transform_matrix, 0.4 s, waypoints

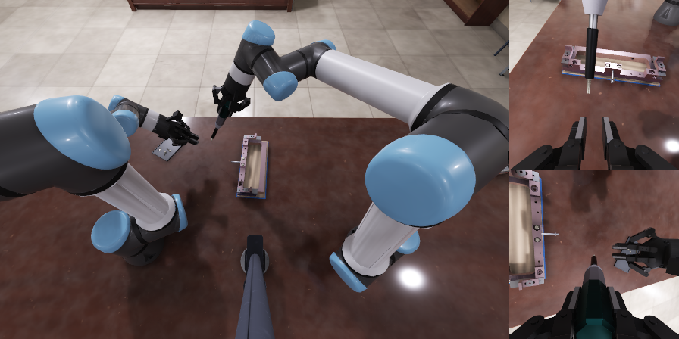R 466 108 295, 0 42 -91, 1 91 42, 29. L 456 262 141, 0 -77 -64, -100 -5 6, 18. Camera -94 0 847, 50 0 -87, 1 -100 0
right matrix: -1.000 0.005 -0.004 0.466 0.003 0.910 0.416 0.108 0.005 0.416 -0.910 0.295; gripper: 0.029
left matrix: 0.081 -0.997 0.002 0.456 -0.635 -0.053 -0.771 0.262 0.769 0.062 -0.637 0.141; gripper: 0.018

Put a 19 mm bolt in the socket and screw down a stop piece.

right matrix: -1.000 0.008 -0.009 0.507 0.007 0.997 0.074 0.056 0.009 0.074 -0.997 0.272; gripper: 0.019
left matrix: 0.463 -0.886 -0.031 0.456 -0.742 -0.368 -0.560 0.321 0.485 0.282 -0.828 0.122
